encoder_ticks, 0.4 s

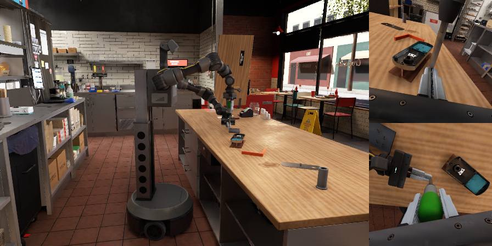R joints 113 -4 -116 77 -66 26 -41, 562 -1 1004, 3 1 -100, 56 -83 1, 35. L joints 69 27 -112 76 10 36 -114, 562 10 856, 0 -97 -23, -100 0 0, 2. Torso joints 727. Base. Camera 375 -1977 1272, -8 98 -19, 100 8 0
3329,1997,727,2928,1293,2346,1577,35,2829,2360,772,2913,2161,2453,748,2,727,0,0,2048

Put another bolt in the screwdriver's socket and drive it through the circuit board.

3315,2001,748,2917,1267,2336,1682,0,2830,2360,772,2914,2162,2454,748,0,727,0,0,2048
